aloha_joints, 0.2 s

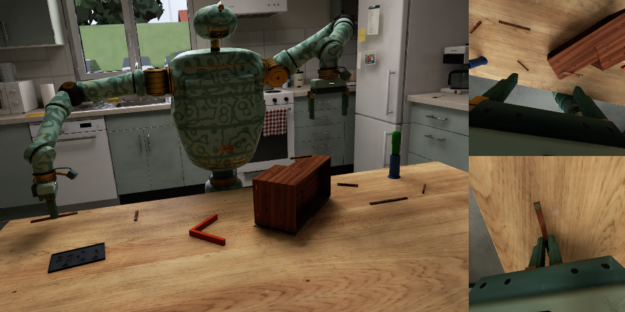R joints 95 87 -124 78 -99 64 -129, 328 -630 58, -1 0 -100, 99 17 -1, 8. L joints -18 124 25 122 139 -84 67, 390 326 313, 0 0 -100, 0 -100 0, 110. Torso joints 330. Base. Camera 1523 -223 538, -94 17 -28, 20 98 -7
[-0.316, 2.159, 0.435, 2.128, 2.418, -1.470, 1.167, 1.00, 1.664, 1.526, -2.171, 1.367, -1.725, 1.116, -2.250, 0.08, 0.330, 0.000, 0.000, 0.000]

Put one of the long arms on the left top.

[-0.313, 2.148, 0.429, 2.125, 2.415, -1.475, 1.160, 1.00, 1.670, 1.534, -2.168, 1.384, -1.746, 1.125, -2.236, 0.00, 0.330, 0.000, 0.019, 0.000]
